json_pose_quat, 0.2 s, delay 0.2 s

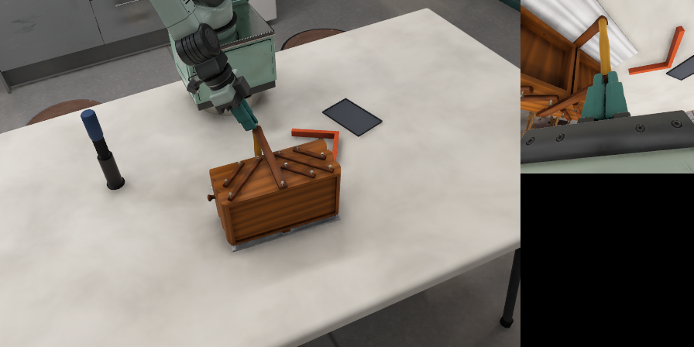R 361 -58 177, 26 34 -90, -81 58 -2, 6. Camera 1240 -337 920, -67 22 -70, 39 92 -8
{"arm": {"position": [0.361, -0.058, 0.177], "rotation": [0.201, -0.447, 0.866, 0.094], "gripper": 0.006}}

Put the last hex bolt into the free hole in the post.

{"arm": {"position": [0.361, -0.060, 0.175], "gripper": 0.000}}
